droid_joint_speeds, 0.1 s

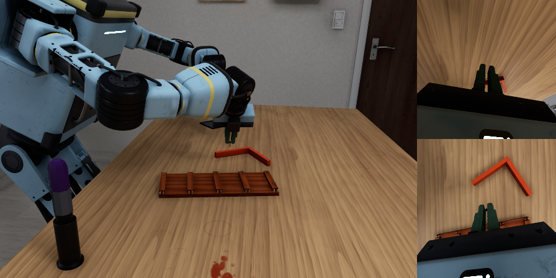R joints 90 34 -72 88 93 -73 -52, 528 -95 98, -8 49 -87, 99 17 0, 6. L joints 87 50 -76 114 -111 70 151, 480 172 80, 18 -28 -94, 98 1 19, 7. Torso joints 420. Base. Camera 581 -1079 431, -11 94 -32, 99 12 1

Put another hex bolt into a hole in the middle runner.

[-0.01, 0.18, 0.08, -0.34, 0.06, -0.18, -0.48, 1.00, 0.13, 0.13, -0.23, 0.05, -0.45, 0.61, -0.30, 0.92, 0.000, 0.000, 0.000, 0.00]
